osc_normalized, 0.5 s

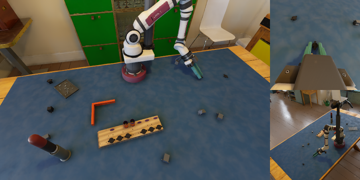R 134 419 29, 55 52 -66, 71 -70 5, 22. Camera 654 -95 614, -63 9 -77, 18 98 -3

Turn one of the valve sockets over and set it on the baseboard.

[0.038, -0.059, 0.041, -0.441, -0.181, 0.285, 0.47]
